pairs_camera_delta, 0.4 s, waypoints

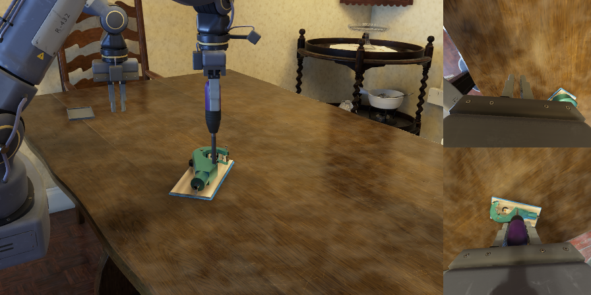R -16 -100 1119, 1 93 37, 5 37 -93, 35. L -266 -105 1302, -1 93 37, 98 -8 21, 13. Base. Camera 511, 1 -93 -37

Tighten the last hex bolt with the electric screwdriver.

R: position x=+0 y=+5 z=+2 rotation rx=+0.0 ry=+0.2 rz=-0.2 grip=-35 | L: position x=+0 y=+0 z=+0
